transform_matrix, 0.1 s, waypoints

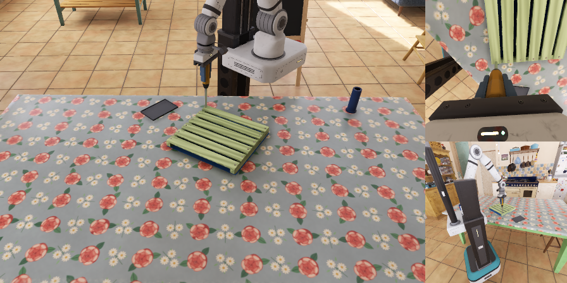R 38 -406 950, -1 -1 -100, 21 -98 0, 28. Base. Camera 957 -1316 1672, -54 55 -64, 72 69 0
matrix: 0.977 0.215 -0.012 0.038 0.215 -0.977 -0.005 -0.406 -0.013 0.002 -1.000 0.950; gripper: 0.028
base: 0.000 0.000 0.000

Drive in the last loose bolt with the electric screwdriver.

matrix: 0.978 0.208 -0.005 0.039 0.208 -0.978 -0.002 -0.406 -0.006 0.001 -1.000 0.945; gripper: 0.009
base: 0.000 0.000 0.001
